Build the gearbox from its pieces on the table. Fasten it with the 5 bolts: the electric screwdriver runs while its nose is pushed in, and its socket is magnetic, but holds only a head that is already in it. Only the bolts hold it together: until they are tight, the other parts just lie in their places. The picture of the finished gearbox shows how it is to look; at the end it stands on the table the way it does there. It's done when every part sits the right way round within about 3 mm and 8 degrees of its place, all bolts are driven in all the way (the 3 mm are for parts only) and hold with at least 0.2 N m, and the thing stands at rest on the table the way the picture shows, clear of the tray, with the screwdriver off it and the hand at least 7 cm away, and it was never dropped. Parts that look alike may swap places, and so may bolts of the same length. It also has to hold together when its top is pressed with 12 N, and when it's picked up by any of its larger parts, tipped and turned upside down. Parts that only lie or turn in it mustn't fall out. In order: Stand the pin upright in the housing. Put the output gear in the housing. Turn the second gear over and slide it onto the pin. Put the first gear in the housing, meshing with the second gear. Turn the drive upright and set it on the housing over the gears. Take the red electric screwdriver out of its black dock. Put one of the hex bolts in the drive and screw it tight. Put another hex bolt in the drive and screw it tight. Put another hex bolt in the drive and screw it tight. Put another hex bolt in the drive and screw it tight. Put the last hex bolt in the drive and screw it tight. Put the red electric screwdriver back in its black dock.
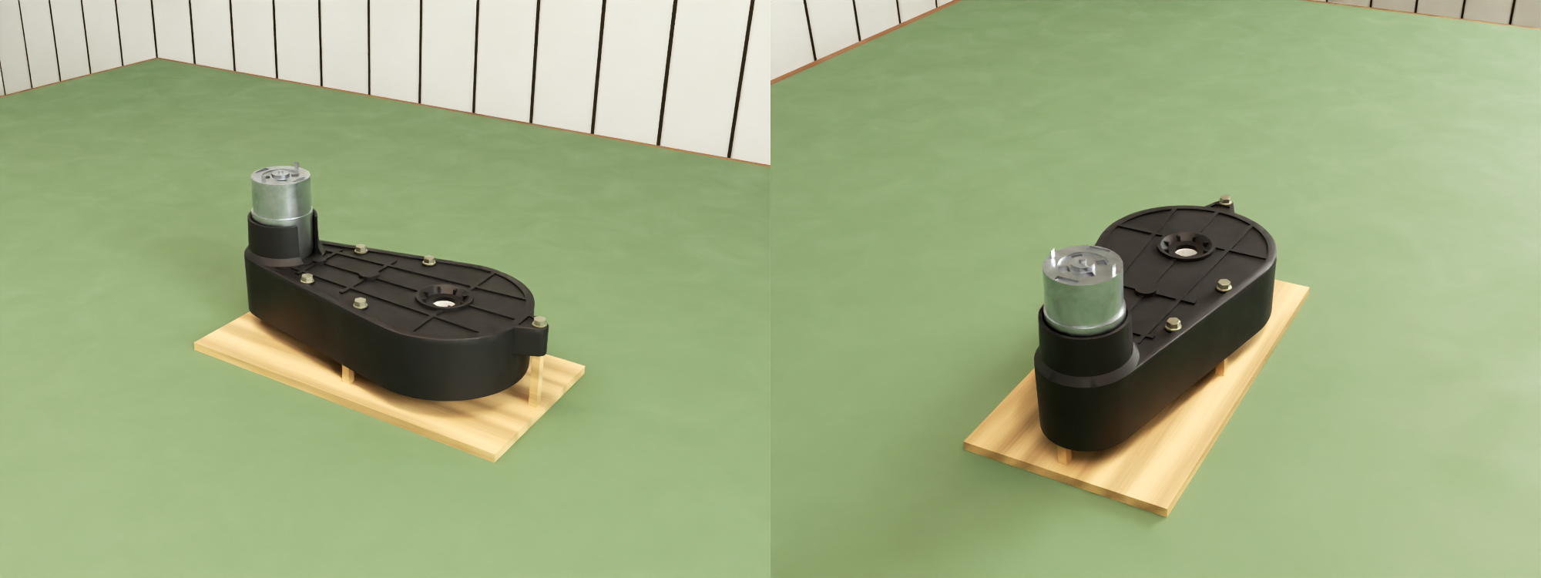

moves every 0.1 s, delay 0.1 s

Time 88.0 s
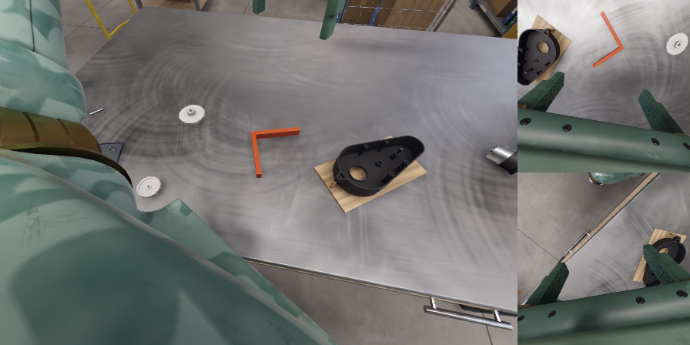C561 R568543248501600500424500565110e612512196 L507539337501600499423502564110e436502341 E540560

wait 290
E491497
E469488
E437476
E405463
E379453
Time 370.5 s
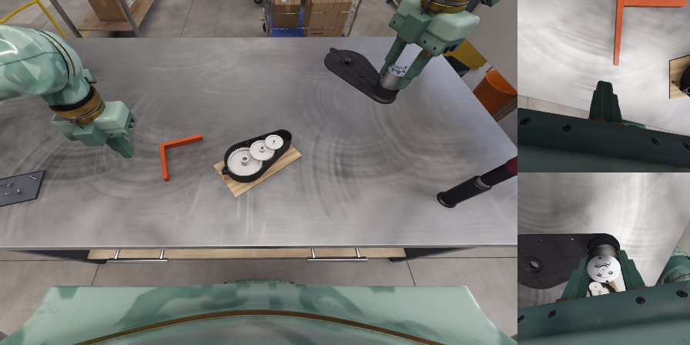C560 R564569348498600499543500410041e608522288 L420597319501600499600499509000e366537270 E500560

R473497502502482500500
R472496501502482500500
R472496500501482501500
R472496500501481501500
R472496500501481500500
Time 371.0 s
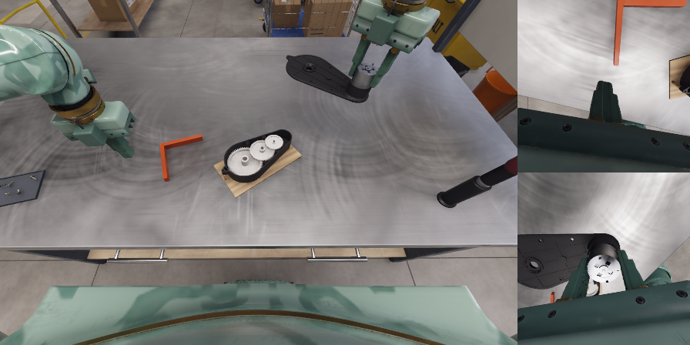C560 R549569349498600499572501431041e600520295 L420597319501600499600499509000e366537270 E500560

R472496500501482500500
R472496500501482501500
R473497501501482501500
R474498501501482501500
R473497500501481501500
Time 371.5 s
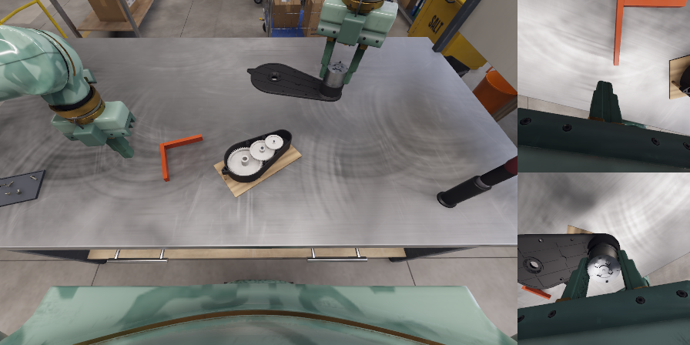C560 R534569349499600499592500461041e589518301 L420597319501600499600499509000e366537270 E500560

R472496500501481501500
R472496500501482501500
R473498500501482501500
R476502501501482501500
R481506501501482501500
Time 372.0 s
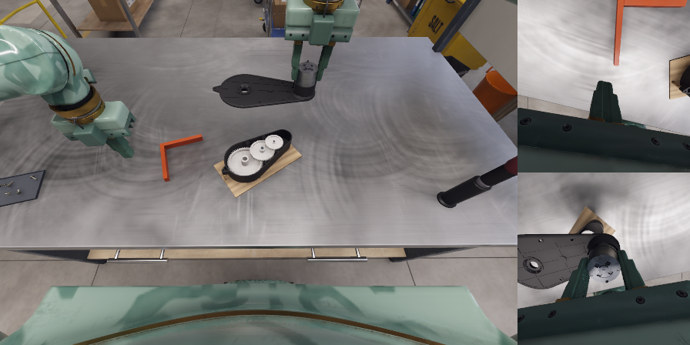C560 R519569350500600499600500497041e577517305 L420597319501600499600499509000e366537270 E500560

R486511500501481501500
R491516498500481501500
R494521498500482501500
R497523499500482502500
R499523500500483502500
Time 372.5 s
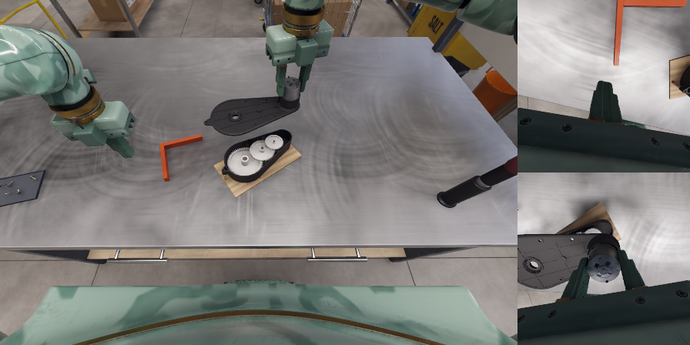C560 R513579350500600499594500533041e572521307 L420597319501600499600499509000e366537270 E500560

R501522499500485501500
R500519498500487501500
R500515498500490501500
R500511498500494501500
R500507499500497501500
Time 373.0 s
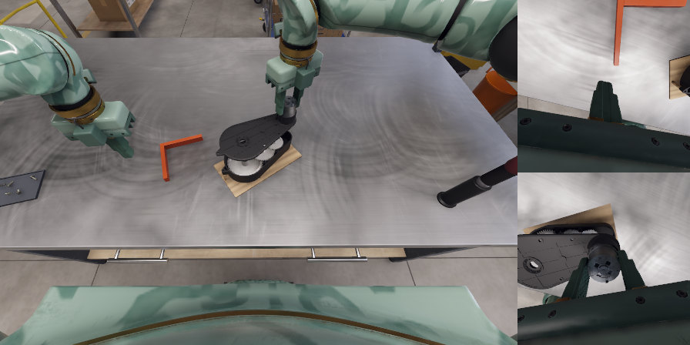C560 R513591350500600499583501555041e572528308 L420597319501600499600499509000e366537270 E500560

R500502499
R500498499499500501500
hold
hold
R500497498499500501500
hold
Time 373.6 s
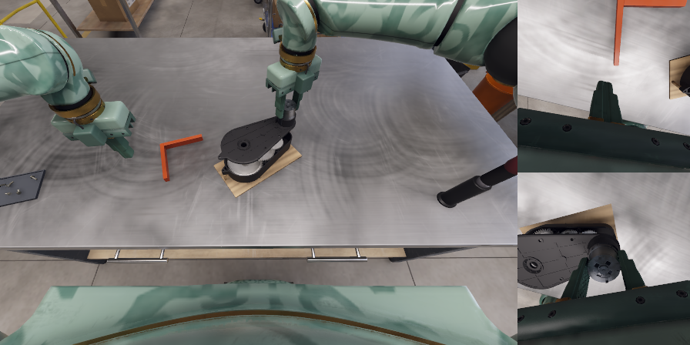C560 R513593350499600499582501557041e572529308 L420597319501600499600499509000e366537270 E500560

R500497499
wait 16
R500498499
R500501499499500501500
R500505500
R500509500498500500500
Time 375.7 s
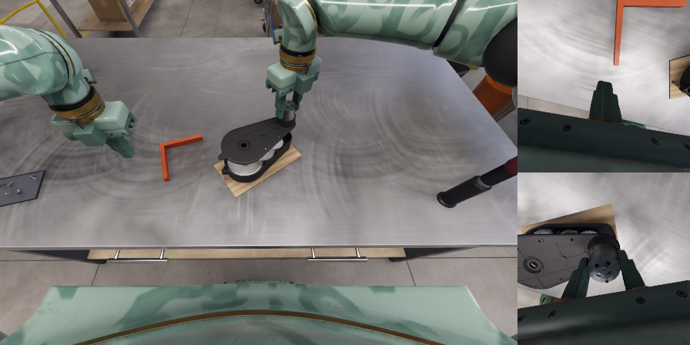C560 R513594350499600498582502557041e572530308 L420597319501600499600499509000e366537270 E500560

R500511500497501500500
R499511499497501500500
R499511500498500500500
R500509500498500500500
R501506499
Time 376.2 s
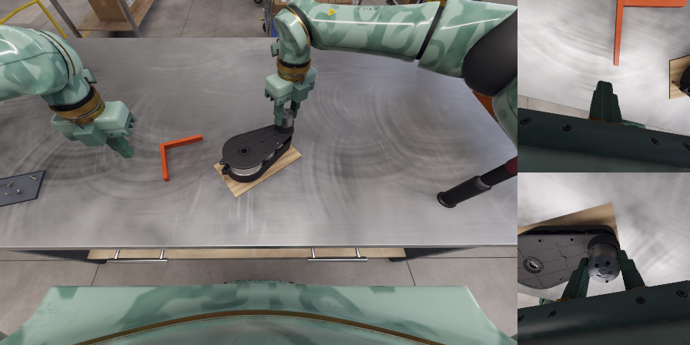C560 R513601350500600495583503556041e569534309 L420597319501600499600499509000e366537270 E500560

hold
hold
hold
hold
hold
R500499499
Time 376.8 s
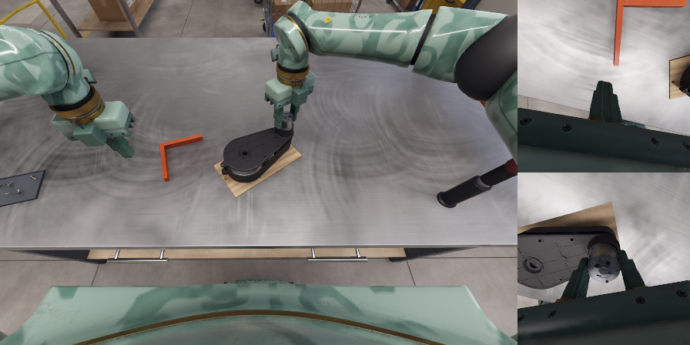C560 R513604350501600494583503556041e569535309 L420597319501600499600499509000e366537270 E500560

R500501499499500500500
R500502499
R499502499499500501500
R499501498
R498499498
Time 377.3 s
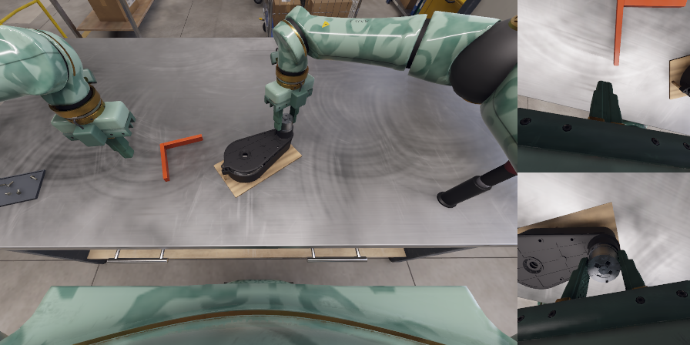C560 R513606350501600493583503556041e568536309 L420597319501600499600499509000e366537270 E500560

R498497498500500500500
R499497498501500499500
hold
R500497499500499500500
R500498499500498500500
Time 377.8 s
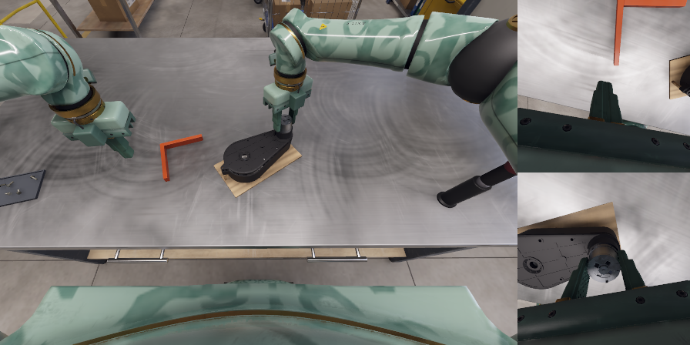C560 R513606350503600494583501556041e568536310 L420597319501600499600499509000e366537270 E500560

hold
R500498498501499501500
R500497498502499502500
R500497497502500503500
R500497497502501503500
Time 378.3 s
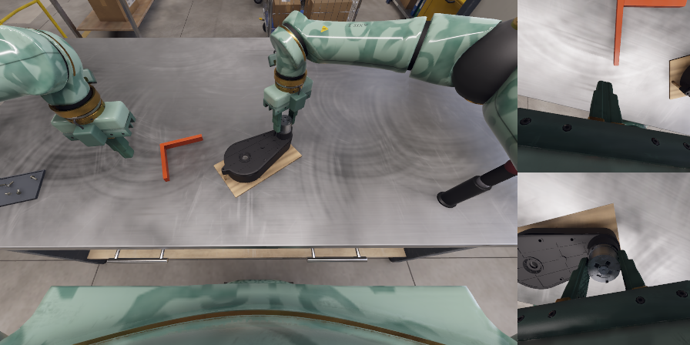C560 R513606350502600497582500557041e569536309 L420597319501600499600499509000e366537270 E500560

hold
R500498498499501501500
hold
R500498499
R500498499500499501500
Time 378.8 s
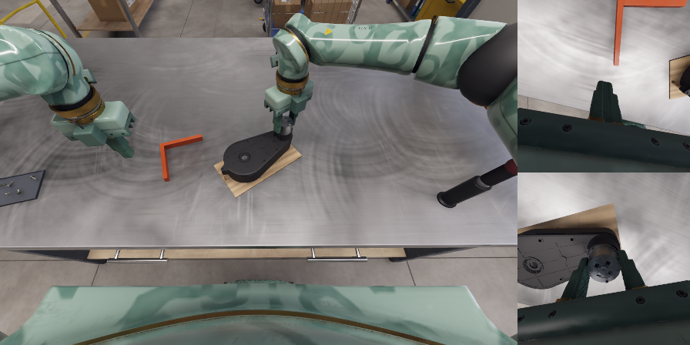C560 R513607349500600499583501556041e571537309 L420597319501600499600499509000e366537270 E500560

R500499499
R500500499
R500500499
R500500499
hold
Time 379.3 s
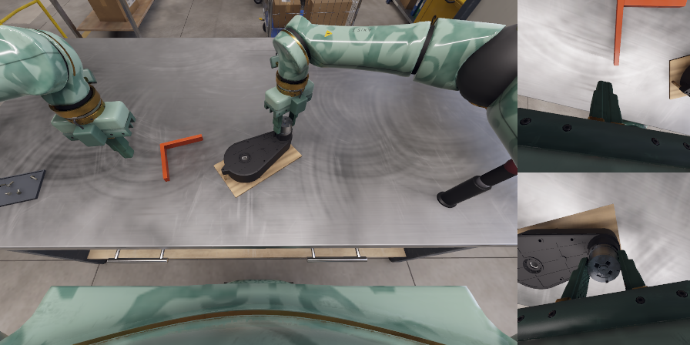C560 R513607349500600499582500557041e571537309 L420597319501600499600499509000e366537270 E500560

R500501499
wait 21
R500503499499500500525
hold
hold
hold
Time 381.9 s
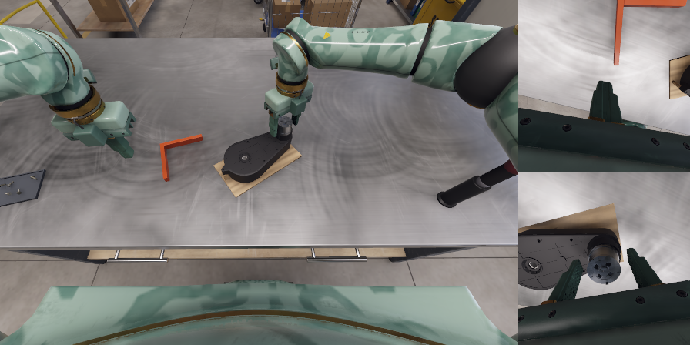C560 R513608349500600499582501557066e571538309 L420597319501600499600499509000e366537270 E500560

R500498500
R500495500
R500490500
R500484500
R500480499
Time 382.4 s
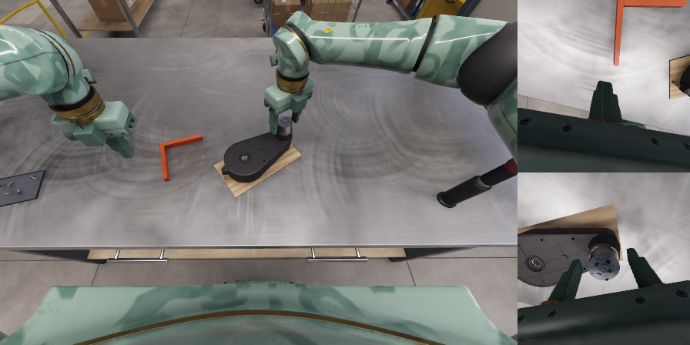C560 R513605350500600499582501557066e571537309 L420597319501600499600499509000e366537270 E500560

R500478499
R500479499
R500484499
R500489499
hold
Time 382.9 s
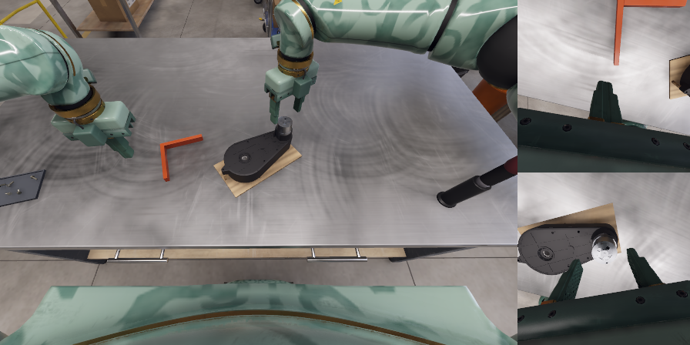C560 R512595349500600499582501557066e571531309 L420597319501600499600499509000e366537270 E500560

R500498500
hold
hold
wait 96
B500503500
B500511500
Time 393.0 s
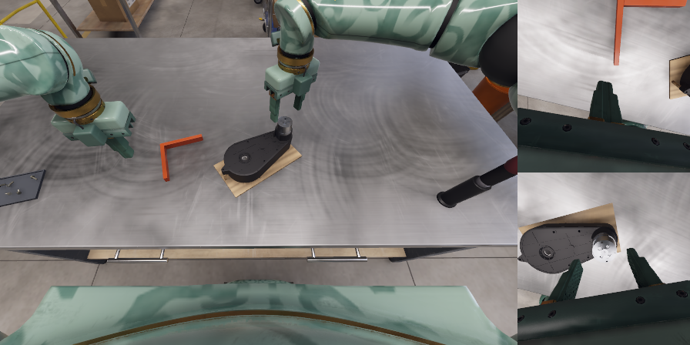C560 R512595349500600498582501557066e571530309 L420597319501600499600499509000e366537270 E500560

B500523500
R498499499 B500534500
B500542500
B500547500
B500550500
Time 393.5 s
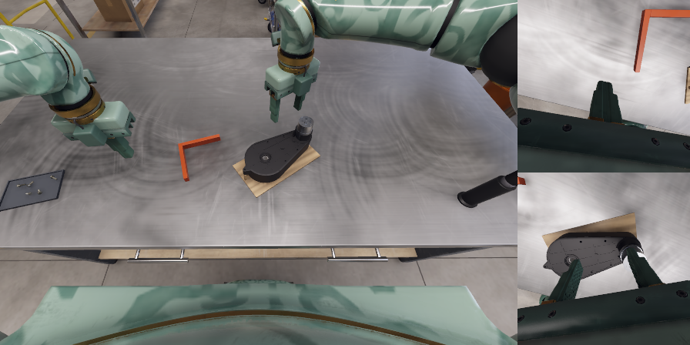C560 R513594349500600498582501557066e574530309 L420597319501600499600499509000e369537270 E500560

B500549500
B501544500
B501537500
B500526500
B500514500
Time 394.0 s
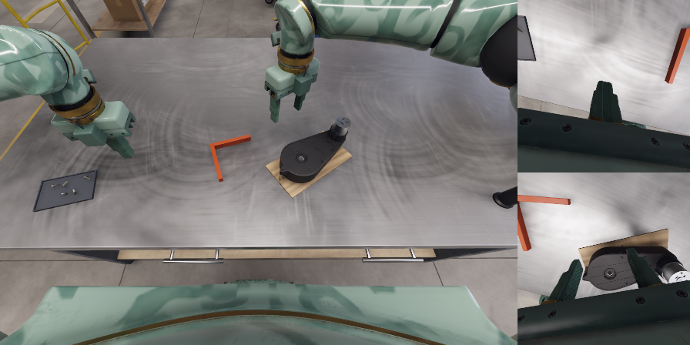C560 R513595349500600498582501557066e573530309 L420598319501600499600499509000e368537270 E500560

hold
hold
hold
hold
hold
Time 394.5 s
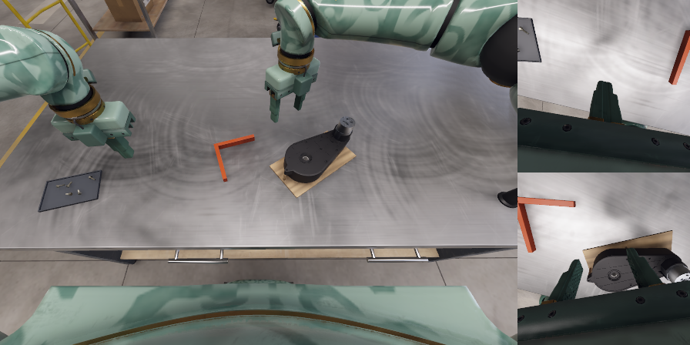C560 R513594349500600498582501557066e572530309 L420597319501600499600499509000e366537270 E500560

hold
hold
hold
hold
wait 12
R504499498500500500490
